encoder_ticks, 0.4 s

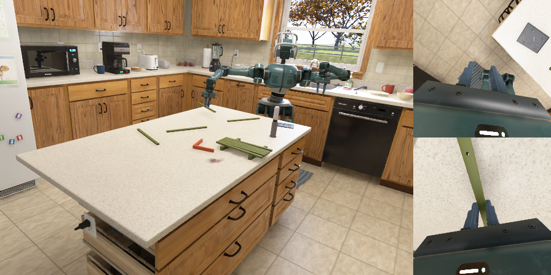R joints 99 78 -112 66 -87 73 -45, 435 -629 76, 8 -8 -99, -55 83 -12, 17. L joints 110 62 -88 114 -81 98 -127, 422 266 262, 17 0 -99, -1 -100 0, 36. Torso joints 318. Base. Camera 2721 -383 630, -93 -9 -34, -12 99 6
3175,2932,772,2801,1062,2877,1533,17,3296,2750,1052,3349,1124,3165,603,36,318,0,0,2048

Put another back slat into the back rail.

3176,2930,790,2816,1109,2912,1586,0,3277,2743,1072,3349,1166,3122,646,36,318,0,0,2048
